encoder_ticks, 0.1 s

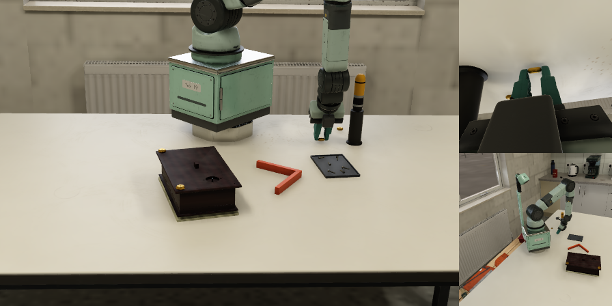R joints -11 57 6 123 52 23 7, 276 142 26, -33 31 -89, -69 -72 0, 20. Camera 1315 -1418 710, -62 69 -38, 74 68 2
1920,2697,2112,3448,2638,2311,2127,20

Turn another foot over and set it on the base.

1885,2668,2140,3500,2687,2164,2128,17
